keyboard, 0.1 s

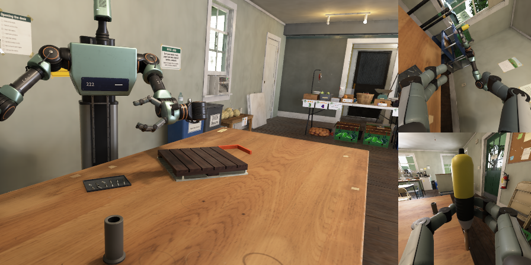R -603 162 655, 66 0 -75, -75 0 -66, 27, tips 0 -22 145, 12 22 146, -12 22 146. L -206 161 996, -90 4 -44, -25 -87 42, 65, tips 0 42 145, 12 -40 147, -12 -41 146. Base. Camera 1168, 1 21 98, 100 -5 0

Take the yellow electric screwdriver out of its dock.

R> d9 f3 w6 q1 j2 x15 L> d7 f5 w1 i1 q1 l1 thumb 0 -1 0
